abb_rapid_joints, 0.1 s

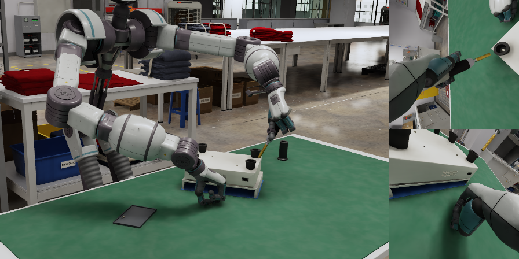R joints 78 41 -80 77 96 -44 -40, 757 -153 -2, -4 2 -100, 43 90 0, 0, tips 24 50 132, 28 67 134, 9 54 89. L joints 103 34 -90 84 54 -54 -8, 909 131 246, 39 43 -81, -57 81 16, 0, tips 85 -118 98, 31 -50 99, 7 -52 90. Torso joints 501. Base. Camera 1757 -1418 715, -63 73 -26, 75 66 3
T_ROB_R: MoveAbsJ [78.4,41.2,-80.2,77.5,95.6,-44.0,-40.5], vmax, fine, tool0;
T_ROB_R: g_MoveTo 0.0;
T_ROB_R: Set_thumb [24.3,49.8,132.5];
T_ROB_R: Set_index [27.7,66.7,134.3];
T_ROB_R: Set_middle [8.7,53.8,89.3];
T_ROB_L: MoveAbsJ [103.0,34.1,-90.2,84.1,54.2,-54.3,-8.0], vmax, fine, tool0;
T_ROB_L: g_MoveTo 0.0;
T_ROB_L: Set_thumb [84.7,-117.6,97.7];
T_ROB_L: Set_index [30.7,-50.0,98.7];
T_ROB_L: Set_middle [7.0,-51.6,89.6];
Set_torso [501.3];
Set_base [0.0,0.0,0.0];

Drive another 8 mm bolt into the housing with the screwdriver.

T_ROB_R: MoveAbsJ [78.6,41.3,-80.2,77.8,95.5,-44.2,-40.2], vmax, fine, tool0;
T_ROB_R: g_MoveTo 0.5;
T_ROB_R: Set_thumb [24.3,51.1,132.2];
T_ROB_R: Set_index [27.6,65.3,134.2];
T_ROB_R: Set_middle [8.7,54.2,86.4];
T_ROB_L: MoveAbsJ [103.0,34.2,-90.1,84.0,54.7,-54.3,-8.1], vmax, fine, tool0;
T_ROB_L: Set_thumb [82.9,-118.3,98.4];
T_ROB_L: Set_index [31.1,-50.2,92.2];
T_ROB_L: Set_middle [7.6,-53.0,83.5];
